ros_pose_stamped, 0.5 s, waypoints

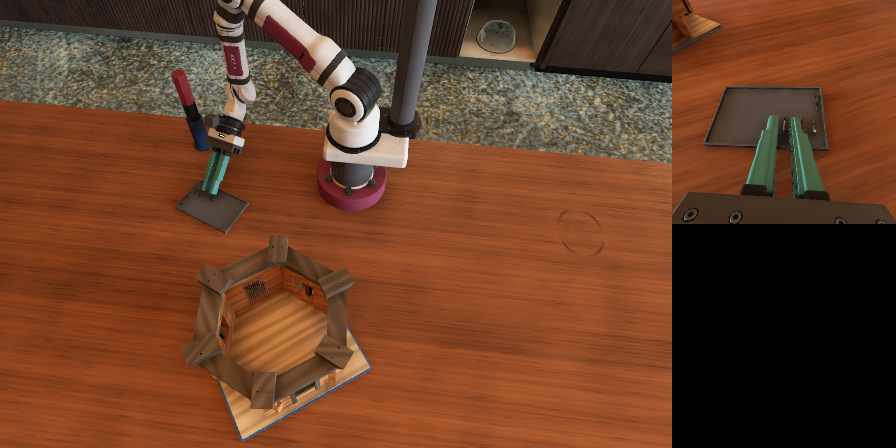R 76 -336 24, 79 -23 -57, -36 -93 -13, 12. Camera 707 46 936, -53 -6 -85, -12 99 0
pose: {position: {x: 0.0756, y: -0.3363, z: 0.0241}, orientation: {x: 0.865, y: -0.190, z: 0.464, w: 0.029}}
gripper: {position: 0.0120}

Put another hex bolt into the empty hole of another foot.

pose: {position: {x: 0.0748, y: -0.3356, z: 0.0159}, orientation: {x: 0.864, y: -0.190, z: 0.465, w: 0.030}}
gripper: {position: 0.0000}
